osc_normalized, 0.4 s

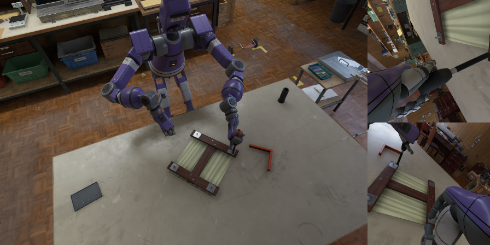R 556 -207 172, 0 -1 -100, 94 34 0, 4, tips 17 33 106, 18 61 108, 6 44 74, -10 40 66. L 787 129 187, 80 49 -34, -49 87 9, 0, tips 65 -96 79, 21 -31 74, 6 -26 67, -11 -26 63. Base. Camera 1227 -319 1119, -59 18 -79, 35 93 -5

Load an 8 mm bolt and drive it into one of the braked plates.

[0.000, 0.000, 0.000, 0.000, 0.000, 0.000, 0.90, 0.000, 0.000, 0.000, 0.000, 0.000, 0.000, 0.000, 0.000, 0.000, 0.000, 0.000, 0.000, 0.014, 0.007, -0.003, 0.000, 0.000, 0.000, 1.00, 0.000, 0.000, 0.000, 0.000, 0.000, 0.000, 0.000, 0.000, 0.000, 0.000, 0.000, 0.000, 0.000, 0.000, 0.000]
